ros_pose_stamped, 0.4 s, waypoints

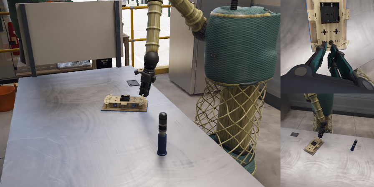R 675 -111 102, 8 -21 -97, -86 -51 4, 14. Base. Camera 1558 1132 750, -52 -76 -39, -82 57 -1
pose: {position: {x: 0.6748, y: -0.1114, z: 0.1023}, orientation: {x: 0.863, y: -0.492, z: 0.087, w: 0.073}}
gripper: {position: 0.0141}
base: {forward: 0.0000, left: 0.0000, turn_left: 0.000}

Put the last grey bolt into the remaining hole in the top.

pose: {position: {x: 0.6196, y: -0.2432, z: 0.1109}, orientation: {x: 0.867, y: -0.492, z: 0.000, w: 0.076}}
base: {forward: -0.0001, left: 0.0000, turn_left: 0.000}
